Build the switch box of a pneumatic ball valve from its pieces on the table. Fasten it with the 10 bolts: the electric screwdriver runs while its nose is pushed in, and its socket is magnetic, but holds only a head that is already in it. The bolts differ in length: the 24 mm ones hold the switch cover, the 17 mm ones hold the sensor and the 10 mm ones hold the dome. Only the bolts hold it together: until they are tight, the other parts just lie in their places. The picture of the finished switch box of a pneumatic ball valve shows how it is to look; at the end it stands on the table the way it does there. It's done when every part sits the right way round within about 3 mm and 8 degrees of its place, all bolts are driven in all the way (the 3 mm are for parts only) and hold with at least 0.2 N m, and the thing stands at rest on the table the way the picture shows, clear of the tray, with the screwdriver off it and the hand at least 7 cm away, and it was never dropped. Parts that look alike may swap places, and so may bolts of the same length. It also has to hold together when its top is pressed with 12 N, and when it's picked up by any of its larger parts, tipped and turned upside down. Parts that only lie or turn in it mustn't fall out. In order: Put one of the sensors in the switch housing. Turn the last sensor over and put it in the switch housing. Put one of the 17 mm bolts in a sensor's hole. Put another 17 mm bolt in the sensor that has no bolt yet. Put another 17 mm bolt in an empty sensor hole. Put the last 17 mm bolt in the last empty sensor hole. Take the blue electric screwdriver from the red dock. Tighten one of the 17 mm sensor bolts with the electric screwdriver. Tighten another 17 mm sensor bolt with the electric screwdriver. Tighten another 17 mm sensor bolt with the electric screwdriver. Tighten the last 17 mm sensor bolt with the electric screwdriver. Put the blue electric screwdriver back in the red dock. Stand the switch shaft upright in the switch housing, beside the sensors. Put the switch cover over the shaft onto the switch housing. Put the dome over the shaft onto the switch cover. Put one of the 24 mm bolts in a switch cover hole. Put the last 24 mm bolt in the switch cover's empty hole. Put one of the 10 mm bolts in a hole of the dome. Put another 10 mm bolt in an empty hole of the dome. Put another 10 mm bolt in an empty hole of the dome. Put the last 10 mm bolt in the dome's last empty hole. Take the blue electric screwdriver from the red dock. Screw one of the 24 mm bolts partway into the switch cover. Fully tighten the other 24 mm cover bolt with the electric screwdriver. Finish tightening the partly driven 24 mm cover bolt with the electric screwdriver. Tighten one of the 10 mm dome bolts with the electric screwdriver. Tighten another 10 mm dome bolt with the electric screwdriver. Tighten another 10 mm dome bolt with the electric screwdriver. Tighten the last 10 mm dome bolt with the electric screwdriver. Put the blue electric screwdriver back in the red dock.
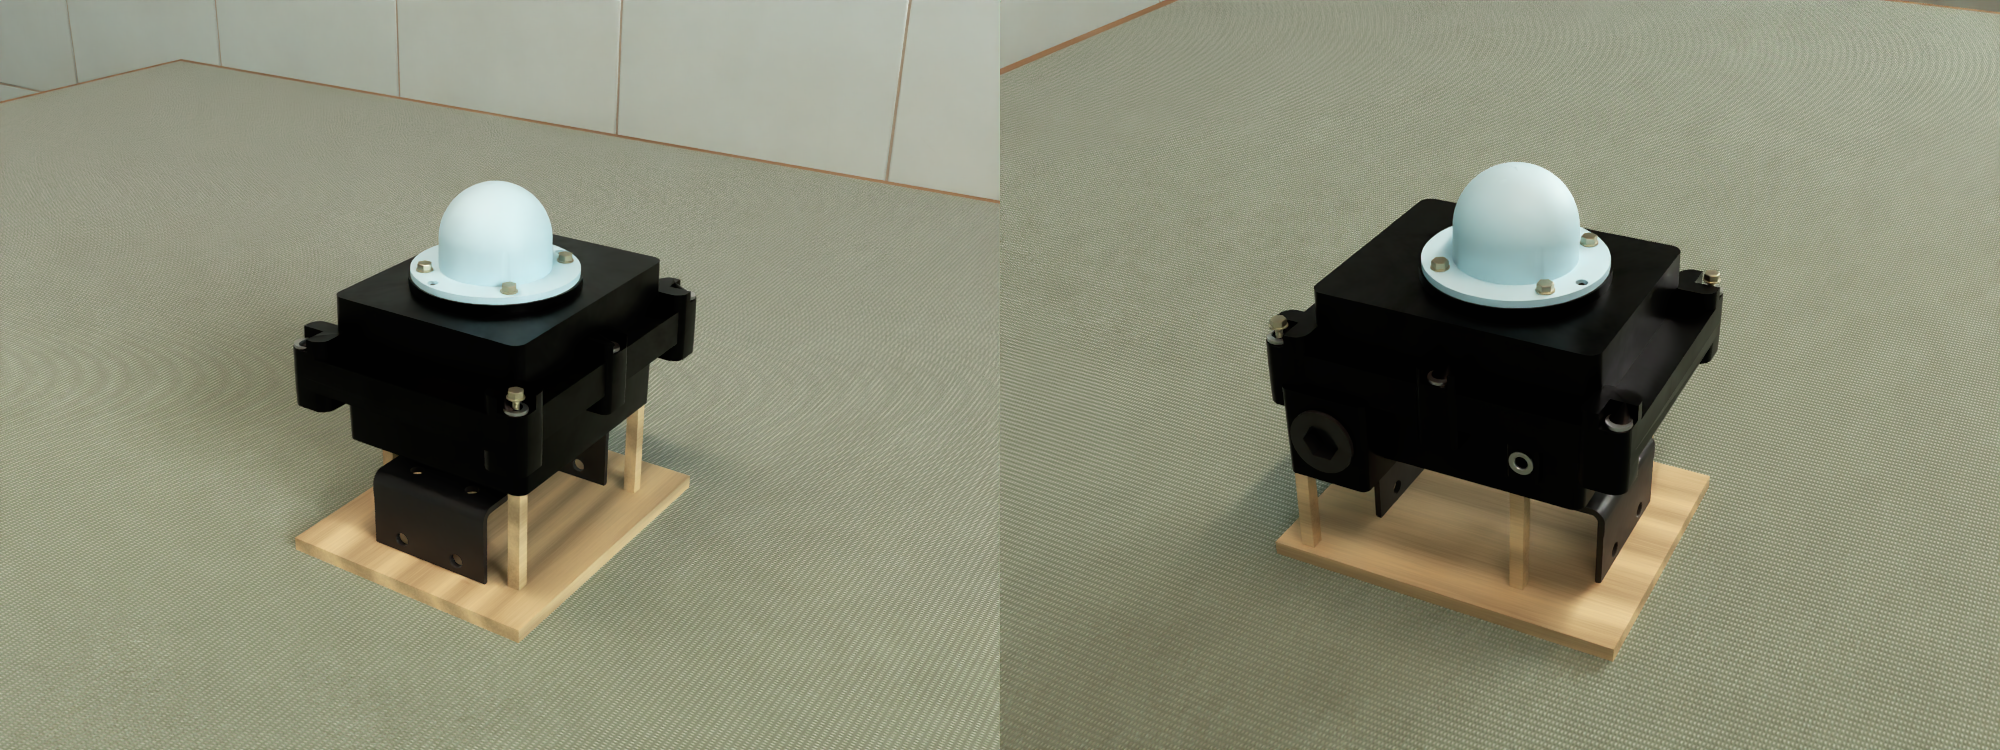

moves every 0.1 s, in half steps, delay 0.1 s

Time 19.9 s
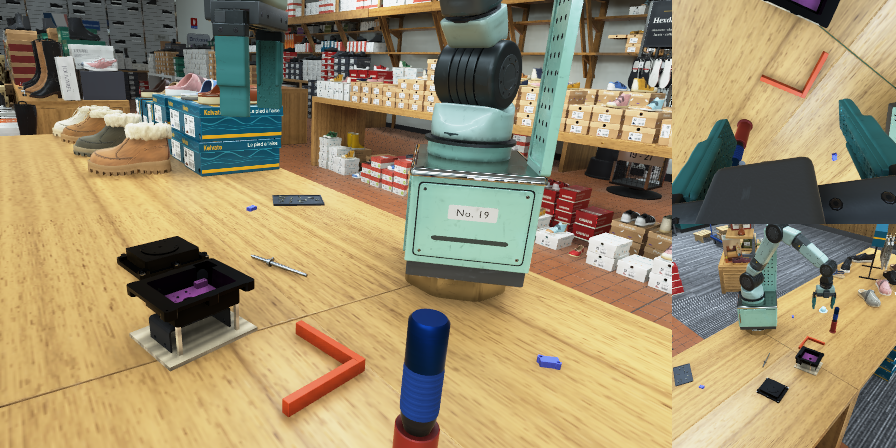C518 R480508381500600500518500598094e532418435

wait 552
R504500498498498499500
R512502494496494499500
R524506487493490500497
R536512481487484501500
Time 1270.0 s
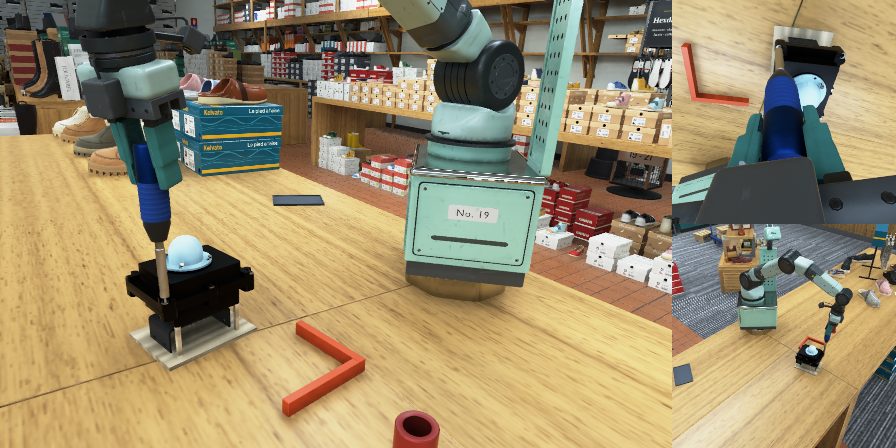C518 R451530383509598520409500542034e500446426

R500506500
hold
R502506501
hold
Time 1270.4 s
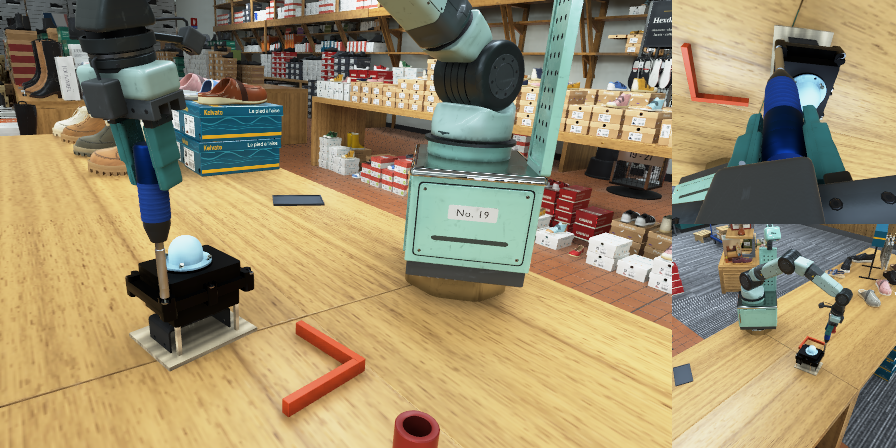C518 R451530383509598520409500542034e500446426

R500506500
hold
hold
R500506500
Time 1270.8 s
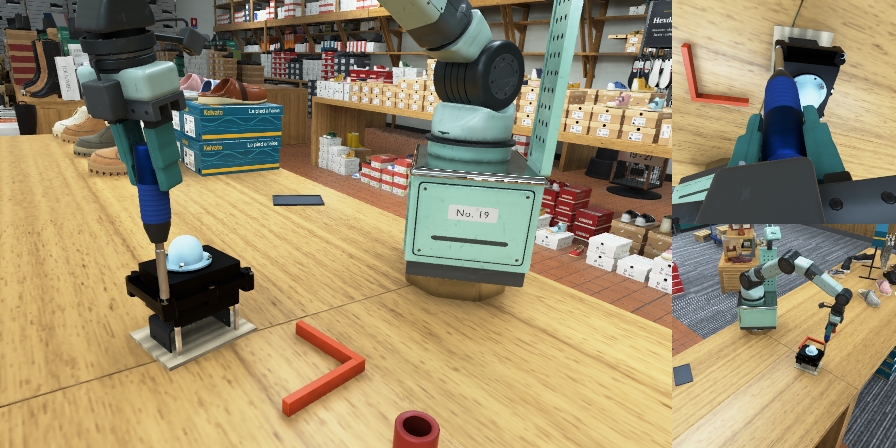C518 R451530383509598520409500542034e500446426

hold
hold
R500506500
hold
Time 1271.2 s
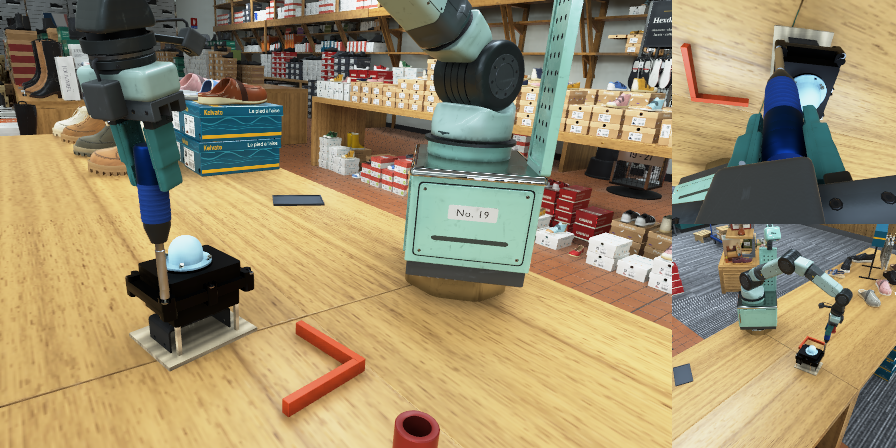C518 R451530383509598520409500542034e500446426

hold
R502506501
hold
R500506500
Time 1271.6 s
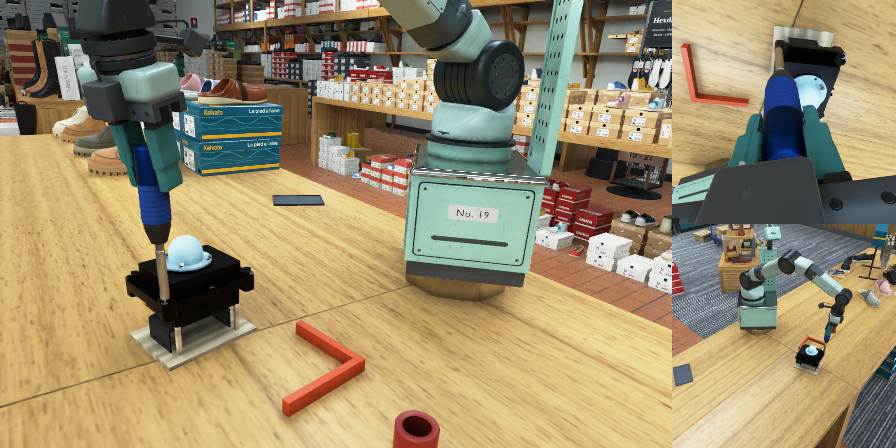C518 R451530383509598519409500542034e500446426

hold
R500508500
hold
hold
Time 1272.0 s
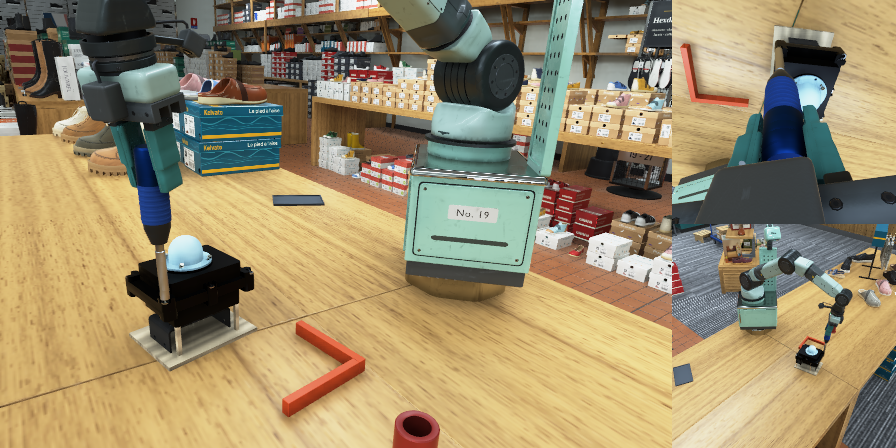C518 R451531383509598520409500542034e500446426

hold
hold
hold
hold
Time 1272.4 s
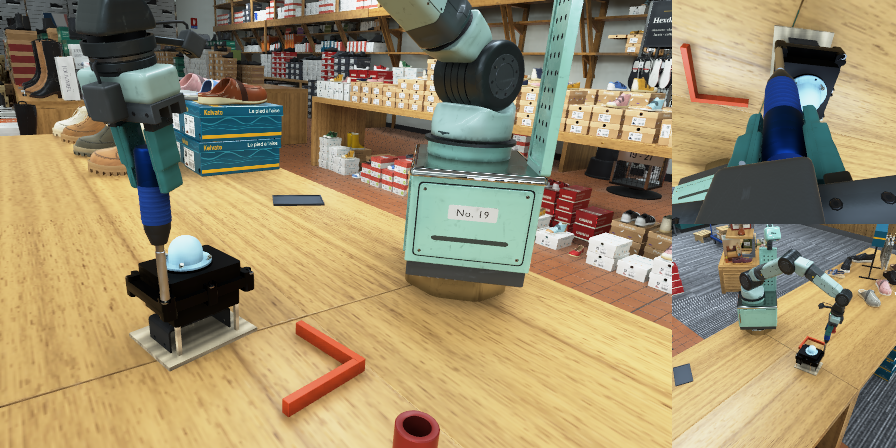C518 R451531383509598520409500542034e500446426

hold
hold
hold
hold
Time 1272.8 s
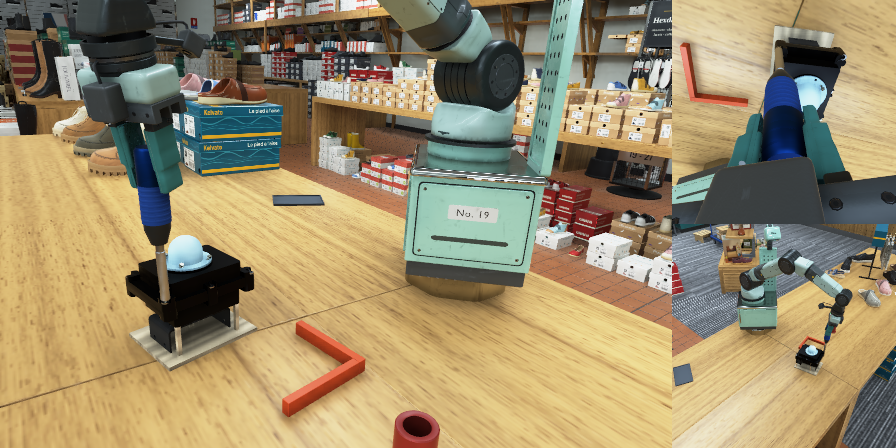C518 R451531383509598520409500541034e500446426

hold
hold
hold
hold
